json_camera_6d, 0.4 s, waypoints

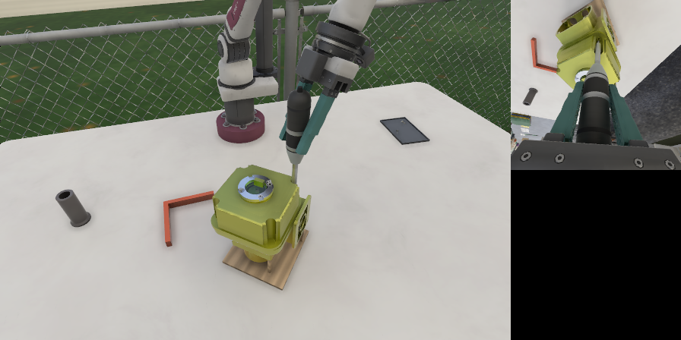R 64 -49 469, -32 84 44, 51 55 -67, 36. Camera 561, -4 -76 -65
{"arm": {"position": [0.064, -0.049, 0.469], "rotation": [0.798, -0.007, 0.603, 0.508, 0.546, -0.666], "gripper": 0.036}}

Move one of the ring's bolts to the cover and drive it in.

{"arm": {"position": [0.065, -0.043, 0.474], "rotation": [0.798, -0.009, 0.603, 0.510, 0.544, -0.666], "gripper": 0.000}}
